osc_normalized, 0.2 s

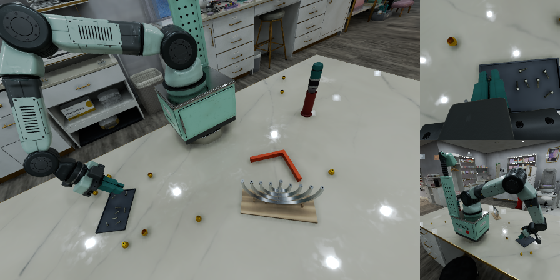R 126 -406 812, 21 50 -84, 92 -40 -1, 6. Camera 637 -253 1330, -67 29 -68, 51 84 -15

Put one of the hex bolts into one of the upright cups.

[-0.012, 0.098, 0.015, -0.196, 0.111, -0.260, 0.86]
